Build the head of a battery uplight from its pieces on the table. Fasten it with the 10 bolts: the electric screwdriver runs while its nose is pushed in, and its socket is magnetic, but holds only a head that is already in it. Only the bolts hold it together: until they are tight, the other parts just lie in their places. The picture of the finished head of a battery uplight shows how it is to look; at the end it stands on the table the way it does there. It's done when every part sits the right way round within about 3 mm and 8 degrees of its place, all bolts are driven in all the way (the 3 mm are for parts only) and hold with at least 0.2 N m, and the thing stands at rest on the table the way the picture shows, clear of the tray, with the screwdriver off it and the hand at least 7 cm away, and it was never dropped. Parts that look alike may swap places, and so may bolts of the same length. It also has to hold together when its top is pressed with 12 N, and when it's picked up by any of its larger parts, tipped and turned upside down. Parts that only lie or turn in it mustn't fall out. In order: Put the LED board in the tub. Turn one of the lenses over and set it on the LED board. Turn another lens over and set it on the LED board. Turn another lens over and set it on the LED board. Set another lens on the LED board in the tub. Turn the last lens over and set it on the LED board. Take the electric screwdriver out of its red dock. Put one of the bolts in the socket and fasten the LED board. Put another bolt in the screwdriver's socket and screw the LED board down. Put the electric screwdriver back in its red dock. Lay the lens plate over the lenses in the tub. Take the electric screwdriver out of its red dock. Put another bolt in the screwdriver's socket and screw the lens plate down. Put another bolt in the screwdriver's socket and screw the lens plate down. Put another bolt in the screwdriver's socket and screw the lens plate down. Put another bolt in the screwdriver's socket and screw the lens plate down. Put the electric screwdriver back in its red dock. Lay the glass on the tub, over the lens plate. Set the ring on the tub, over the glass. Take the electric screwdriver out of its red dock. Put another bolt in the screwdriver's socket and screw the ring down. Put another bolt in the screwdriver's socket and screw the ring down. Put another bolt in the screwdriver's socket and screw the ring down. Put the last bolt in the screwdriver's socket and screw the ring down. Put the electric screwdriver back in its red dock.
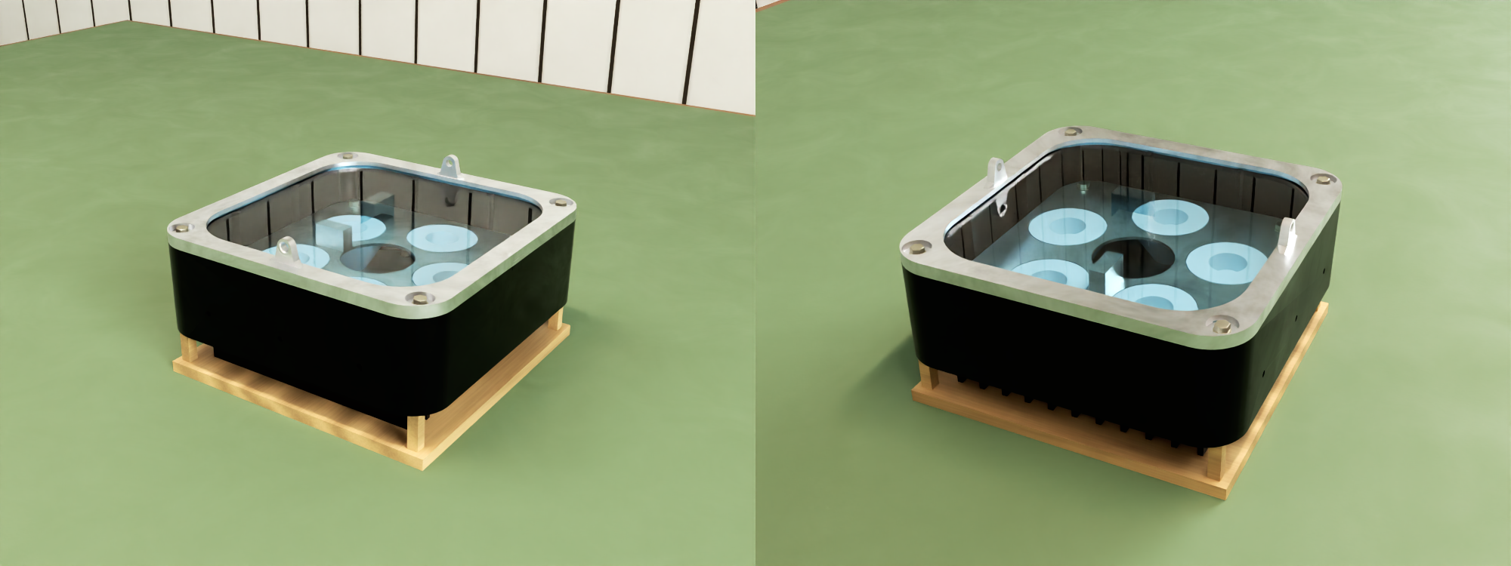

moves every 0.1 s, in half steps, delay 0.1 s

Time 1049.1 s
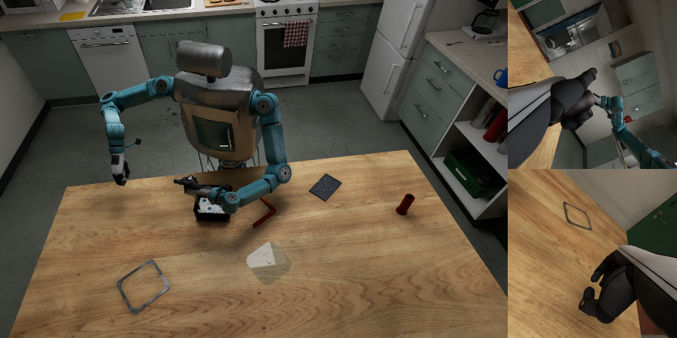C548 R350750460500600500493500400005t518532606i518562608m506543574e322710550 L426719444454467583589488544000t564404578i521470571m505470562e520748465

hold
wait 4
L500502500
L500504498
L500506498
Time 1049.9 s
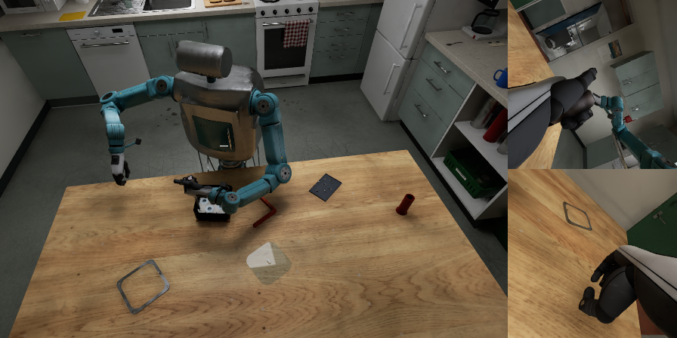C548 R350750460500600500493500400005t518532606i518562608m506543574e322710550 L426719444454467583589488544000t564404578i521470571m505470562e520748465

L500508500
L500506500
hold
L500498498
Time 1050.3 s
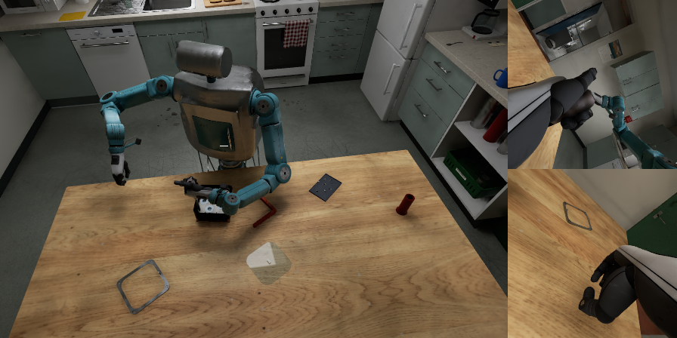C548 R350750460500600500493500400005t518532606i518562608m506543574e322710550 L426721444454467583589488544000t564404578i521470571m505470562e520748465

hold
L502500500
L501500502
L499500504
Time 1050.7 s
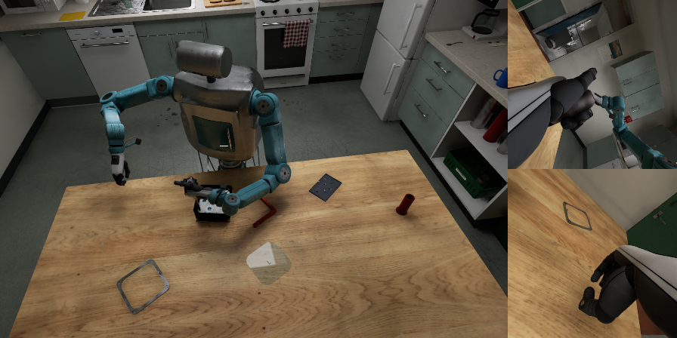C548 R350750460500600500493500400005t518532606i518562608m506543574e322710550 L426721444454467583589488544000t564404578i521470571m505470562e520748465

hold
L498500500
L499498498
hold
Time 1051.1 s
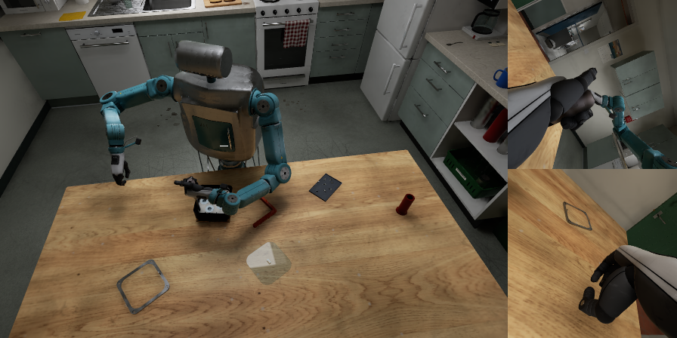C548 R350750460500600500493500400005t518532606i518562608m506543574e322710550 L426721444454467583589488544000t564404578i521470571m505470562e520748465

hold
L501502502
hold
hold
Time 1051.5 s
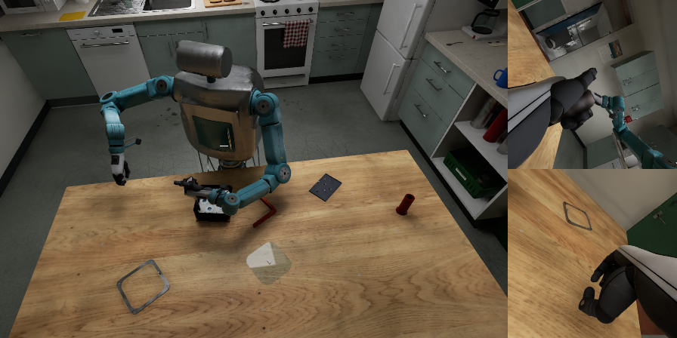C548 R350750460500600500493500400005t518532606i518562608m506543574e322710550 L426721444454467583589488544000t564404578i521470571m505470562e520748465

L500500500
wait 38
L500500500
L500502500
L500504500
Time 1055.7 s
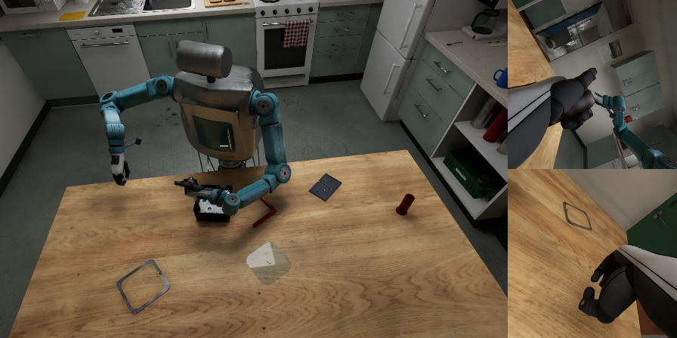C548 R350750460500600500493500400005t518532606i518562608m506543574e322710550 L426722444454467583589488544000t564404578i521470571m505470562e520748465

L500504502
hold
hold
L498500500
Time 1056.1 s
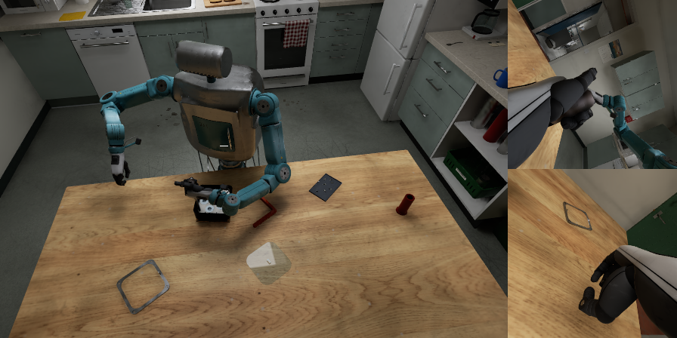C548 R350750460500600500493500400005t518532606i518562608m506543574e322710550 L426722444454467583589488544000t564404578i521470571m505470562e520748465

hold
L500500500
L502500500
hold
hold
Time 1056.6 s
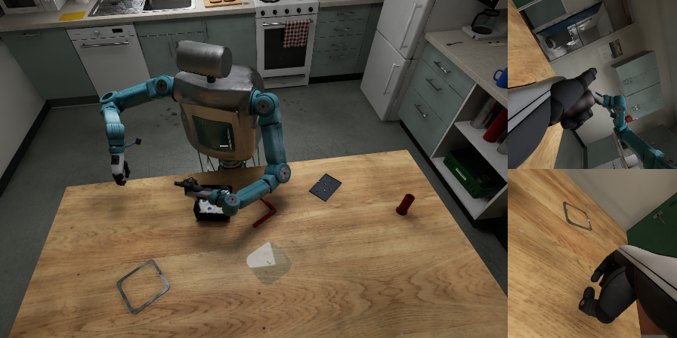C548 R350750460500600500493500400005t518532606i518562608m506543574e322710550 L426722444454467583589488544000t564404578i521470571m505470562e520748465

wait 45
L497502503498500500500
L494502507497500497500
L489506512493500494500
L484508513490500491500
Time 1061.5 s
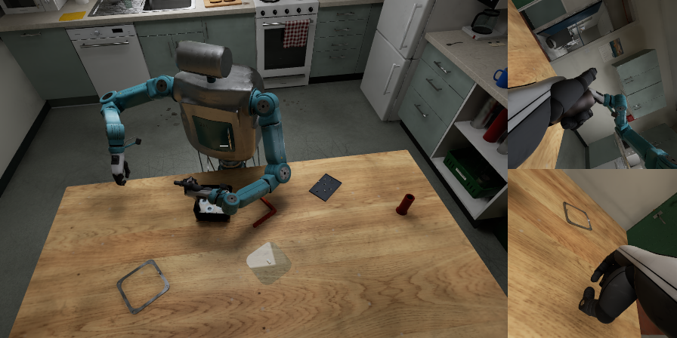C548 R350750460500600500493500400005t518532606i518562608m506543574e322710550 L425723445454470583589488545000t564404578i521470571m505470562e520748465

L484508514490500489500
L486508515492500492500
L495504505
L504498493503500503500
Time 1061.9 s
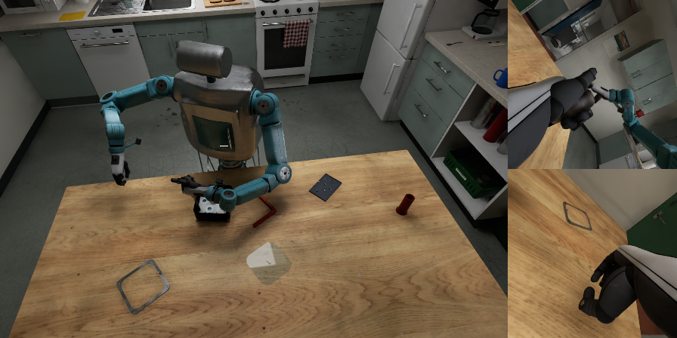C548 R350750460500600500493500400005t518532606i518562608m506543574e322710550 L422724448452479585588485545000t564404578i521470571m505470562e521747464

L514496485508500508500
L517494482510500511500
L517494484510500511500
L511496488508500508500
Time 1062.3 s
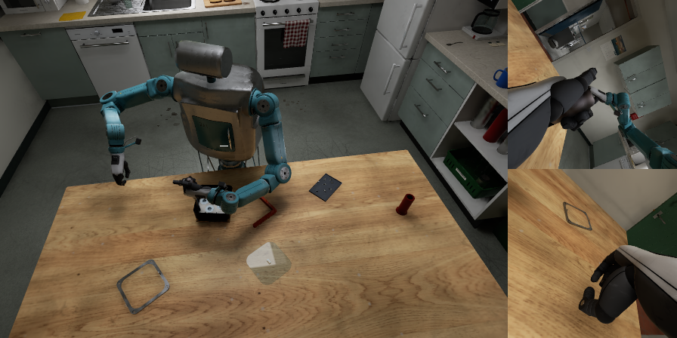C548 R350750460500600500493500400005t518532606i518562608m506543574e322710550 L424723445454471584589488545000t564404578i521470571m505470562e520748465

L506498491
L503500497501502502500
hold
L500500500500500500500
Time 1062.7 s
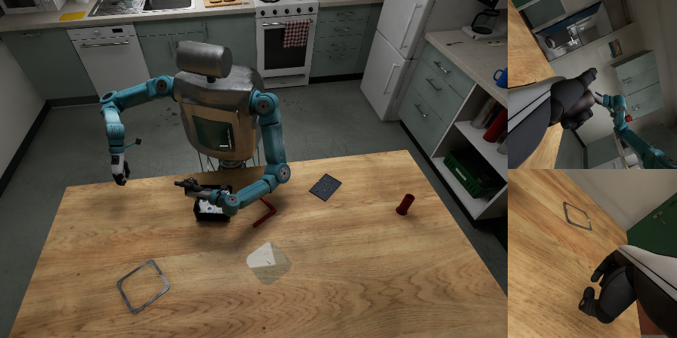C548 R350750460500600500493500400005t518532606i518562608m506543574e322710550 L426722444455467583589489544000t564404578i521470571m505470562e520748465

hold
hold
hold
hold
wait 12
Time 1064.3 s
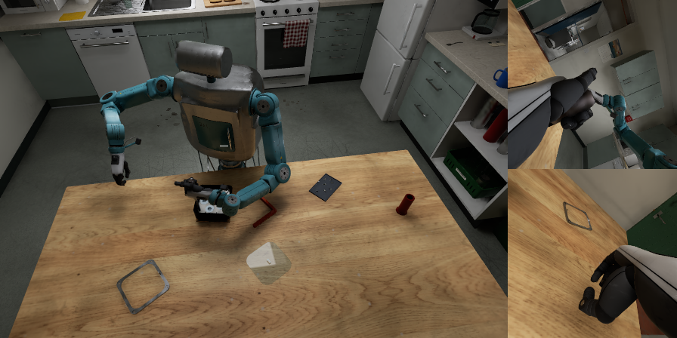C548 R350750460500600500493500400005t518532606i518562608m506543574e322710550 L426722444455467583589489544000t564404578i521470571m505470562e520748466

hold
hold
hold
hold
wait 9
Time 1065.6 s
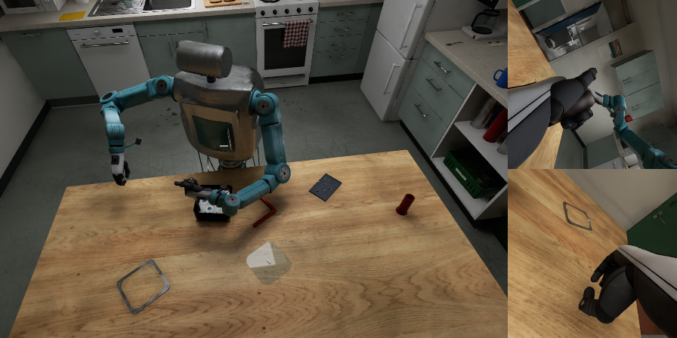C548 R350750460500600500493500400005t518532606i518562608m506543574e322710550 L426722444455467583589489544000t564404578i521470571m505470562e520748466

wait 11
L500502500
hold
L500504502
L500506502
hold
L498508500
L498510500
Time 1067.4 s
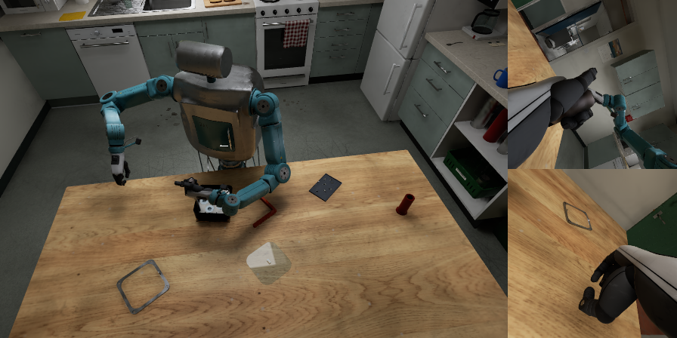C548 R350750460500600500493500400005t518532606i518562608m506543574e322710550 L426723444455468583589489544000t564404578i521470571m505470562e520749466

L500510500
hold
L500508500
hold
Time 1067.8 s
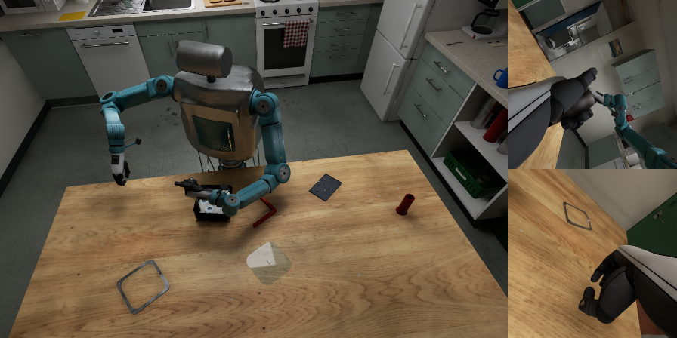C548 R350750460500600500493500400005t518532606i518562608m506543574e322710550 L426723445455468583589489544000t565404578i521470571m505470562e520749466

hold
hold
L500508500
hold
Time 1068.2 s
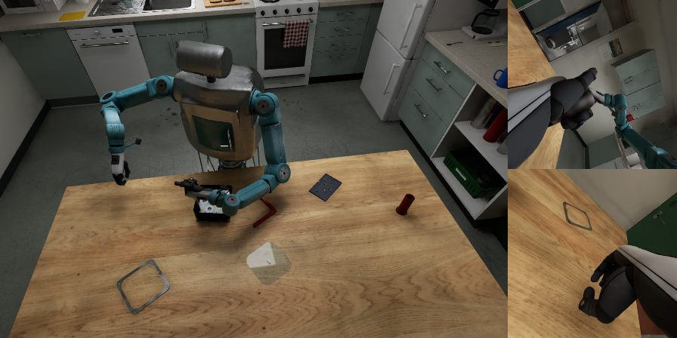C548 R350750460500600500493500400005t518532606i518562608m506543574e322710550 L426724445455469583589489544000t565404578i521470571m505470562e520749466

hold
hold
hold
hold
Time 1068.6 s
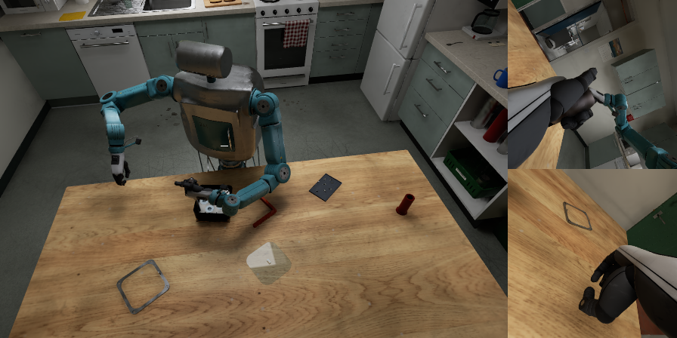C548 R350750460500600500493500400005t518532606i518562608m506543574e322710550 L426724445455469583589489544000t565404578i521470571m505470562e520749466

L499508498
hold
hold
hold
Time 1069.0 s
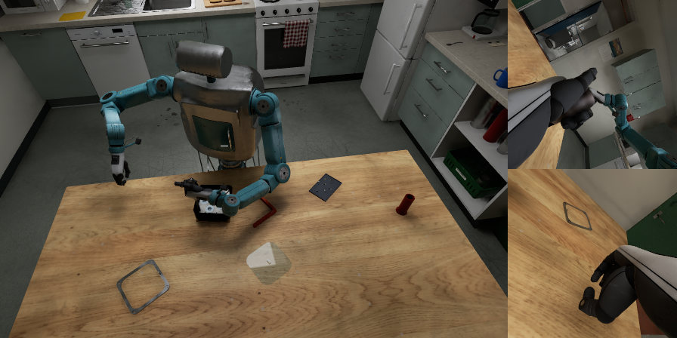C548 R350750460500600500493500400005t518532606i518562608m506543574e322710550 L425724445455469583589489544000t565404578i521470571m505470562e519749466

hold
hold
hold
hold
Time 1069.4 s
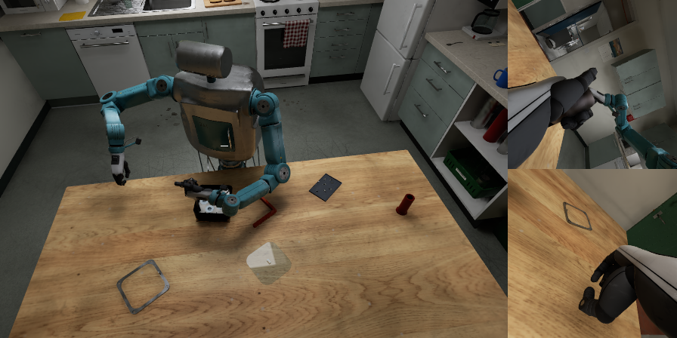C548 R350750460500600500493500400005t518532606i518562608m506543574e322710550 L425724445455469583589489544000t565404578i521470571m505470562e519749466

hold
hold
hold
hold
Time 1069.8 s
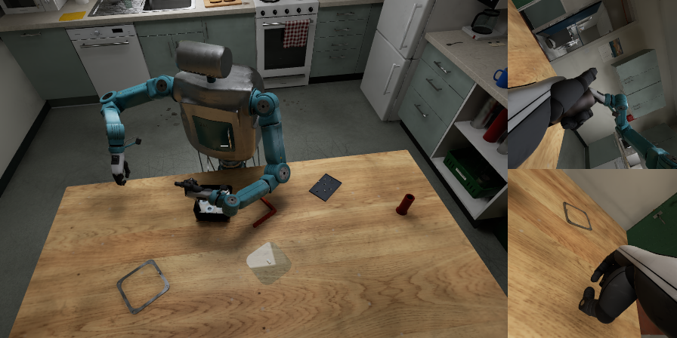C548 R350750460500600500493500400005t518532606i518562608m506543574e322710550 L425724445455469583589489544000t565404578i521470571m505470562e519749466

L500506500
hold
L500508500
hold
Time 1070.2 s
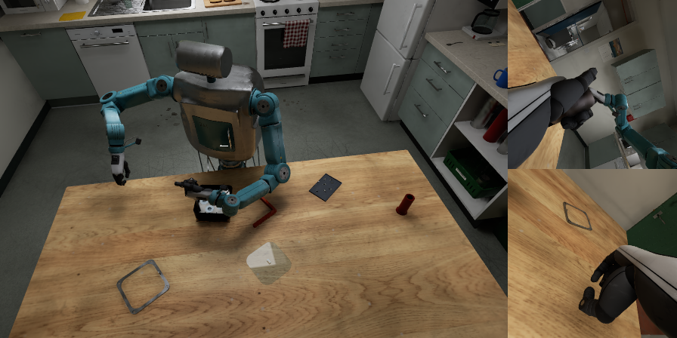C548 R350750460500600500493500400005t518532606i518562608m506543574e322710550 L425724445455469583589489544000t565404578i521470571m505470562e519749466

hold
hold
hold
hold
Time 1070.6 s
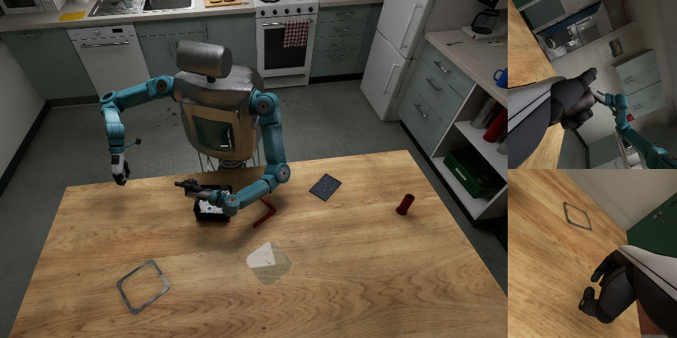C548 R350750460500600500493500400005t518532606i518562608m506543574e322710550 L425724445455469583589489544000t565404578i521470571m505470562e519749466

hold
hold
hold
hold
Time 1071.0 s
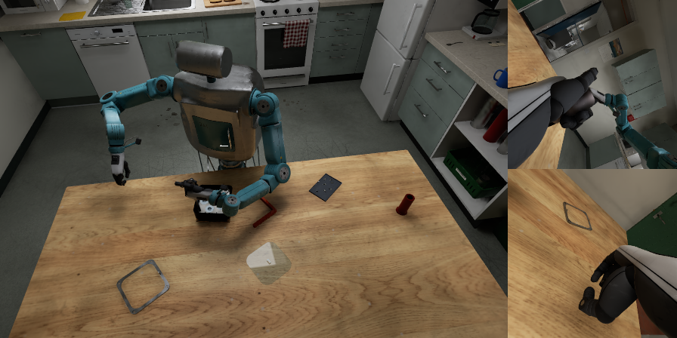C548 R350750460500600500493500400005t518532606i518562608m506543574e322710550 L425724445454469583589489545000t566405579i521470571m505469561e520749466

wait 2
L500508500
hold
L500508502
L500508502
hold
L500508500
hold
L500508500
hold
